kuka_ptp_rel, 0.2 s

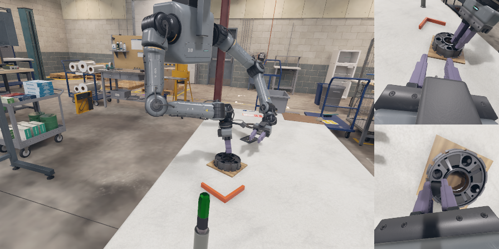R joints 9 17 -52 98 -42 -78 -114, 335 -22 68, 22 2 -97, 49 -87 9, 20. L joints 45 44 -101 71 -2 50 36, 409 129 106, 1 -96 -28, -100 -1 0, 37. Torso joints 557. Base. Camera 775 -907 549, -60 73 -34, 76 65 4

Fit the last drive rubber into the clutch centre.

R: PTP_REL {A1 0.54, A2 -0.21, A3 -0.53, A4 -0.72, A5 0.37, A6 0.31, A7 0.03}
R: GRIP(11.4)
L: PTP_REL {A1 0.00, A2 -0.06, A3 0.02, A4 -0.03, A5 0.00, A6 -0.01, A7 0.01}
